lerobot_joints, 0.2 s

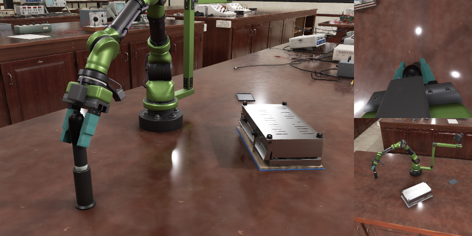R joints 51 26 -20 94 -6 35 2, 201 -518 176, 9 -52 -85, -98 -18 0, 39. Camera 789 -906 479, -58 74 -35, 79 62 0
{"j1.pos": 50.6, "j2.pos": 26.3, "j3.pos": -20.2, "j4.pos": 93.6, "j5.pos": -5.7, "j6.pos": 35.1, "j7.pos": 2.0, "grip.pos": 42}

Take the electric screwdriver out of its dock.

{"j1.pos": 50.6, "j2.pos": 26.1, "j3.pos": -20.3, "j4.pos": 93.3, "j5.pos": -5.9, "j6.pos": 35.6, "j7.pos": 1.9, "grip.pos": 31}
